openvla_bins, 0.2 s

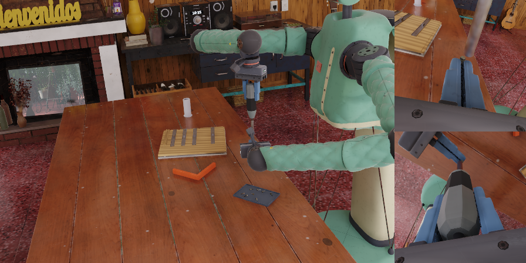R 207 -132 1700, 8 92 39, -82 -16 54, 34. L 216 44 1765, -1 -25 97, 100 -8 -1, 2. Camera 1659, -8 -92 -39

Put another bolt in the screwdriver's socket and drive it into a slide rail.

126 132 132 128 128 128 0 128 128 128 128 128 128 0
